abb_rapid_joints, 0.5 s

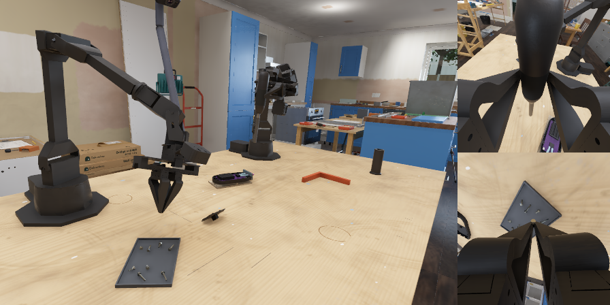R joints 28 2 118 -23 61 42, 385 -379 84, 17 -31 -94, 7 95 -30, 2. L joints 43 7 88 68 45 107, 359 9 324, 5 -94 -33, -99 -8 8, 32. Camera 836 -689 337, -64 74 -23, 75 66 4
T_ROB_R: MoveAbsJ [27.8,1.9,118.3,-23.5,61.4,42.1], vmax, fine, tool0;
T_ROB_R: g_MoveTo 1.9;
T_ROB_L: MoveAbsJ [43.0,7.0,88.2,67.9,44.9,107.4], vmax, fine, tool0;
T_ROB_L: g_MoveTo 32.0;

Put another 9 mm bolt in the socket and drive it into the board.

T_ROB_R: MoveAbsJ [39.5,-4.3,125.0,-31.5,65.5,18.9], vmax, fine, tool0;
T_ROB_R: g_MoveTo 0.0;
T_ROB_L: g_MoveTo 27.1;
